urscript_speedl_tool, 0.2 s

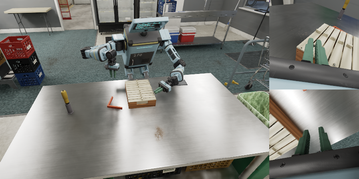R -194 742 1201, -1 100 -1, -97 -1 24, 22. L 179 803 1045, -82 18 -54, -55 0 84, 6. Base. Camera 1681, 0 60 80, 100 0 0

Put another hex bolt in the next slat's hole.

speedl(in_tool([0.000, 0.000, 0.000, 0.00, 0.00, 0.00]), a=5) # right
rq_move(205) # right
speedl(in_tool([-0.038, 0.008, 0.023, -0.01, 0.01, 0.00]), a=5) # left
rq_move(255) # left
set_base([0.000, 0.000, 0.00])
